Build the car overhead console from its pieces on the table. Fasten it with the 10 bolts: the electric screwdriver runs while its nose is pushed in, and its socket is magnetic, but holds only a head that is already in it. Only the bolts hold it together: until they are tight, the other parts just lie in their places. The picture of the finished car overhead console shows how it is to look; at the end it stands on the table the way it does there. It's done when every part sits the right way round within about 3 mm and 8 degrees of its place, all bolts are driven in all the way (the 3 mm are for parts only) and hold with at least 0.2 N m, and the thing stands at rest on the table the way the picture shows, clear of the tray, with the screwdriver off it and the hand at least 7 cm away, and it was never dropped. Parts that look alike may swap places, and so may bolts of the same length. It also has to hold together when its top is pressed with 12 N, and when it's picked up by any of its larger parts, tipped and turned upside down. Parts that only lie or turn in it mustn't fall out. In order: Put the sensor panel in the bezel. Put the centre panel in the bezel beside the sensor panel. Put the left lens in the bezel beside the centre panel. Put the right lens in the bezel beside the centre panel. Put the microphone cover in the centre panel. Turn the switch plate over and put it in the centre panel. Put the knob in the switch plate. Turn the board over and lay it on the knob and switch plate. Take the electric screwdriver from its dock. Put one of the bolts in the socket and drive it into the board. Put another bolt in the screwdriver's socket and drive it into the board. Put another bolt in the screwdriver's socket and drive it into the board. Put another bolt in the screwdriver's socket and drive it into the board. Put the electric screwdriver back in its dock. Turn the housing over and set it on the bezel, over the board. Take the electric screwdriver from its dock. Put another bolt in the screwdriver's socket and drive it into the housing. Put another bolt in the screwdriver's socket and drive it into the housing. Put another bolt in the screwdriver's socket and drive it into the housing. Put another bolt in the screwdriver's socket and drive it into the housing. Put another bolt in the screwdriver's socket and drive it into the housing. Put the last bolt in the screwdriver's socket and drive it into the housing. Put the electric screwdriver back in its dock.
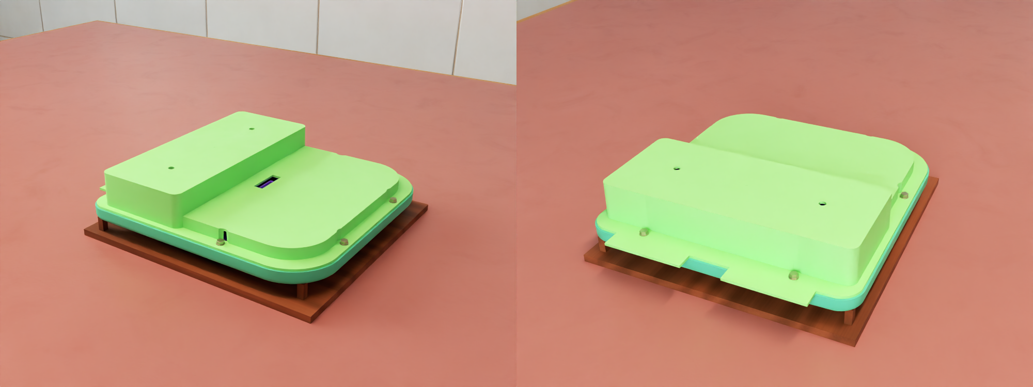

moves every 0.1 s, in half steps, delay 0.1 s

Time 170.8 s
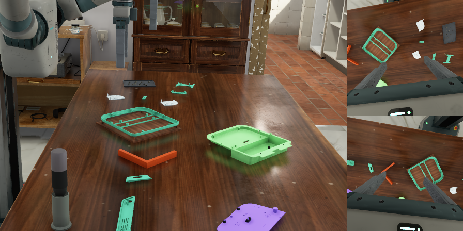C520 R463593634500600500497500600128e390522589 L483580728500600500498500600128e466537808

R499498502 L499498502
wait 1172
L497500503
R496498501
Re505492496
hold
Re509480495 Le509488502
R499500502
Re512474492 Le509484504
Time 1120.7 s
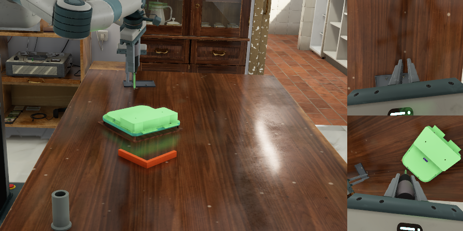C520 R468613694500595530469528409035e430555599 L456655797500598480403495477015e404580877

R530490371478500502500 L493508585534486501500
R530498369478500502500 L495516547519492501500
R529512365478500502500 L495516520
R527524366478500502500 L498510507504498501500
R525536373477500500500
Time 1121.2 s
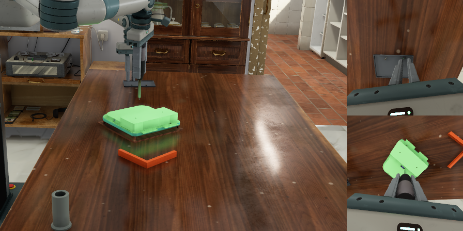C520 R475613667498599515469513406035e423548591 L455657811499600498405499468015e403577879

R523546390480500502500 L498502501
R521554417484500500500 L499500502
R516556446488500501500e501512502
R509552473
R504540491
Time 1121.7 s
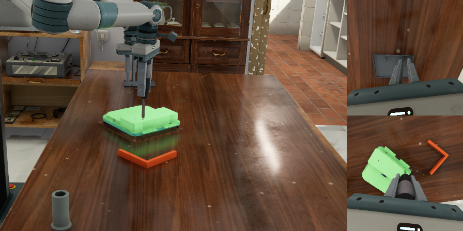C520 R479624648497600503469502405035e418549589 L455658811499600499405499468015e404577879

R499524498
R498510501
R498502501
R498500499
L498498501
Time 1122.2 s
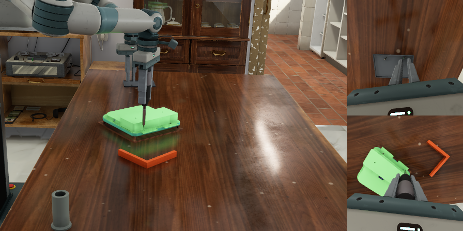C520 R480629647497600502469501405035e419551589 L455658811499600499405499468015e404577879

hold
hold
hold
hold
hold
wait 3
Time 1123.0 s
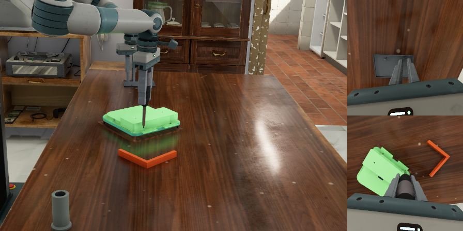C520 R480629646497600502469501405035e418551589 L455658811499600499405499468015e404577879

hold
hold
hold
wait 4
R498496501
hold
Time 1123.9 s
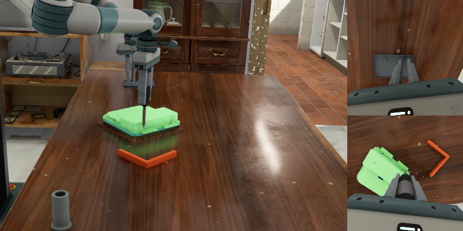C520 R480629646497600502469501405035e418551589 L455658811499600499405499468015e404577879

hold
hold
hold
hold
hold
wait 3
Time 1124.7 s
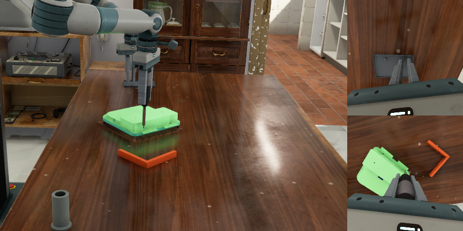C520 R480629646497600502469501405035e418551589 L455658811499600499405499468015e404577879

hold
R499498504
R500502508
R499504511
R499506513
R497506513
R497506513
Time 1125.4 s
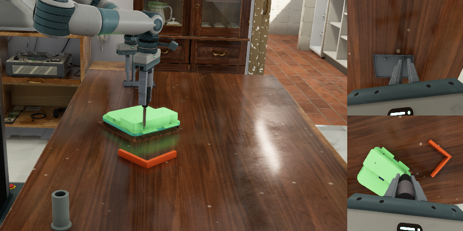C520 R480630648497600502469501405035e419552590 L455658811499600499405499468015e404577879

R496504509
R497502505
R497500503
R496500501
R496500501
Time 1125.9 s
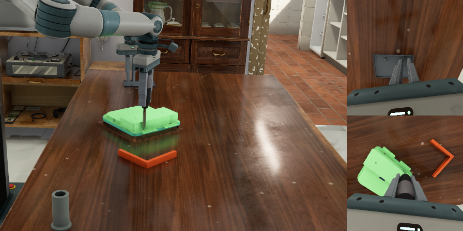C520 R480632649497600502469501405035e420553591 L455658811499600499405499468015e404577879

R498502501
R498502501
R498502501
R498502501
R498502501
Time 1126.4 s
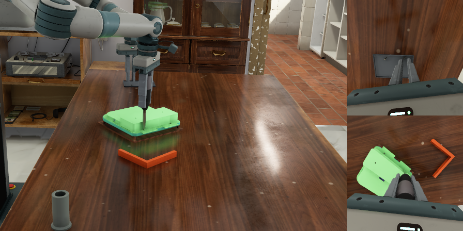C520 R480633649497600502469501405035e420553591 L455658811499600499405499468015e404577879

hold
hold
R498496501
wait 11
R498498501
R498502501
R496504501
R496506501
R496508501
hold
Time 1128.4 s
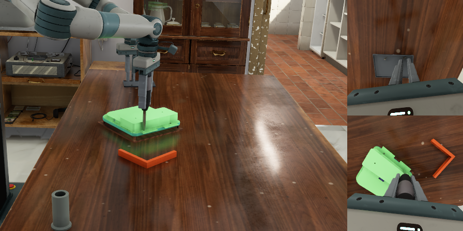C520 R480634649497600502469501405035e420554591 L455658811499600499405499468015e404577879

hold
R498506501
hold
hold
R496506501
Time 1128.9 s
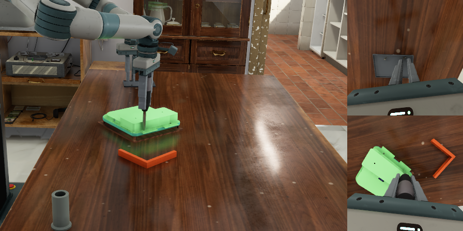C520 R480634649497600502469501405035e420554591 L455658811499600499405499468015e404577879

hold
R496506501
hold
R498506501
hold
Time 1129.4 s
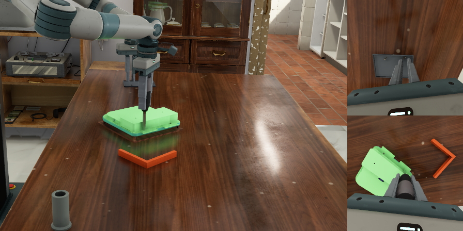C520 R480635649497600502469501405035e420554591 L455658811499600499405499468015e404577879

R498506501
R496506501
hold
R496508501
hold
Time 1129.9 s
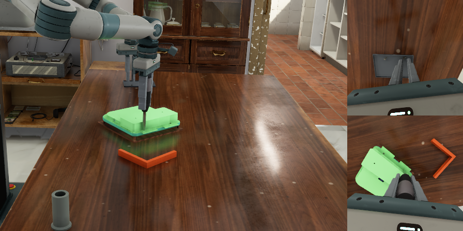C520 R480635649497600502469501405035e420554591 L455658811499600499405499468015e404577879

R498506501
hold
hold
R496506501
hold
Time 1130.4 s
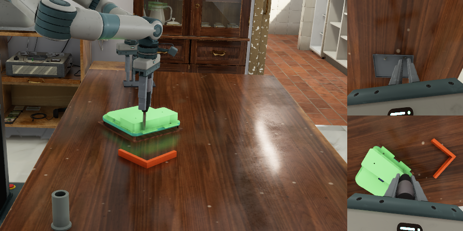C520 R480635649497600502469501405035e420554591 L455658811499600499405499468015e404577879

R496508501
hold
R498506501
hold
hold
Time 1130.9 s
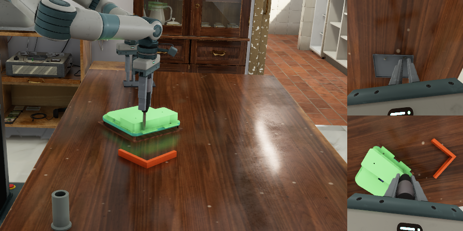C520 R480635649497600502469501405035e420554591 L455658811499600499405499468015e404577879

R496506501
hold
hold
hold
R498508501
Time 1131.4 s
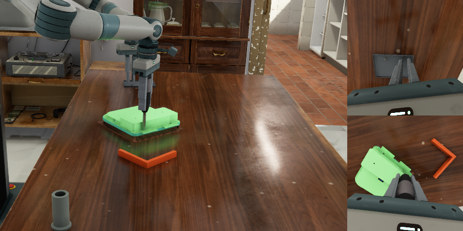C520 R480635649497600502469501405035e420554591 L455658811499600499405499468015e404577879

hold
hold
hold
hold
hold
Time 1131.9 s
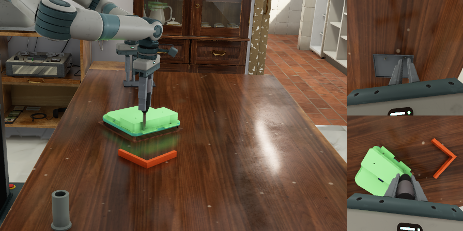C520 R480636649497600502469501405035e420555591 L455658812499600499405499468015e404577879

hold
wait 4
Re473602516
hold
R496508501501500498500
hold
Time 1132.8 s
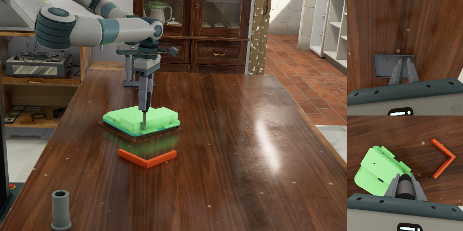C520 R480635650496600500469499405035e420561593 L455658811499600499405499468015e404577879

hold
R498506501
hold
hold
hold
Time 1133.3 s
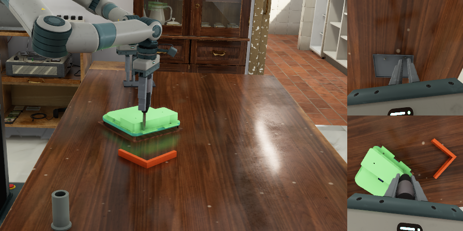C520 R480636649497600502469501405035e417567593 L455658812499600499405499468015e404577879

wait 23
R498502501 L500508500
R498496501 L501518502
R503492497507500504500 L501524502
R508494492513500511500 L501524502
R513498486521500517500 L498520501
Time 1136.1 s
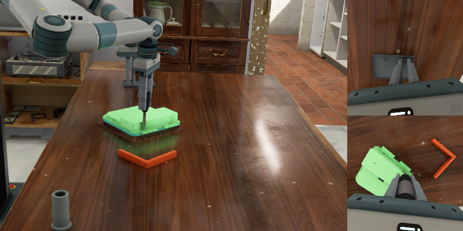C520 R480635649496600504469502405035e417566593 L455661812499600499405499468015e403578878

R514502484524500520500 L498516501
R514504482526500520500
R514506482526500520500 L496504501
R514506482526500520500 L496502501
R512506484526500520500 L496502499502500499494
